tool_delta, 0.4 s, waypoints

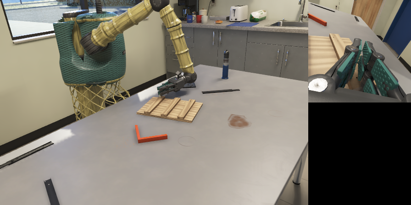R 7 544 1334, -81 12 -58, -58 -1 81, 6. Base. Camera 1374, -3 42 91, 100 6 0

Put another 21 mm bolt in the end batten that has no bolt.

R497501501500500500494 B500500500
